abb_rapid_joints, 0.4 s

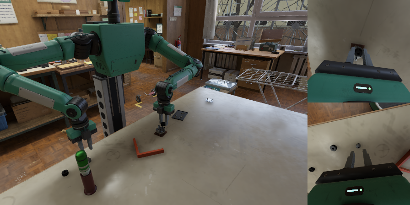R joints 56 86 -87 122 -110 65 -140, 376 -449 78, 1 0 -100, -1 100 0, 26. L joints 63 15 -90 98 63 -87 3, 479 -34 62, 0 0 -100, 99 15 0, 25. Torso joints 674. Base. Camera 1014 -663 602, -62 64 -45, 72 69 -2
T_ROB_R: MoveAbsJ [55.7,86.4,-87.2,122.3,-110.1,65.1,-139.6], vmax, fine, tool0;
T_ROB_R: g_MoveTo 25.9;
T_ROB_L: MoveAbsJ [63.4,14.8,-89.9,98.2,63.3,-87.1,2.8], vmax, fine, tool0;
T_ROB_L: g_MoveTo 24.6;
Set_torso [674.3];
Set_base [0.0,0.0,0.0];

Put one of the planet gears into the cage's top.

T_ROB_R: MoveAbsJ [55.7,86.5,-87.2,122.4,-110.2,65.0,-139.5], vmax, fine, tool0;
T_ROB_L: MoveAbsJ [63.2,14.3,-90.1,97.9,62.9,-87.0,3.1], vmax, fine, tool0;
T_ROB_L: g_MoveTo 0.0;
